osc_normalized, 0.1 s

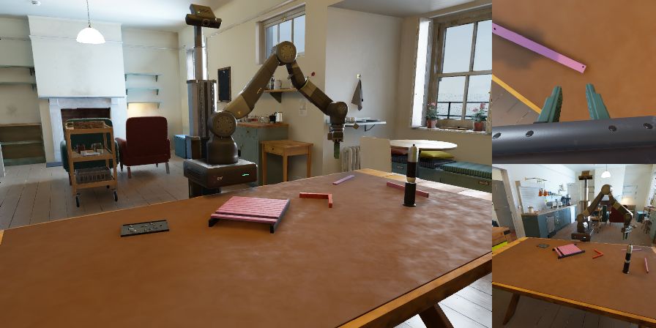R 270 521 142, 1 1 -100, 76 -65 0, 34. Base. Camera 1447 -700 415, -84 50 -19, 51 86 -1

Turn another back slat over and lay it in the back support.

[0.000, 0.000, -0.005, 0.002, 0.015, -0.014, 0.39, 0.000, 0.000, 0.000]
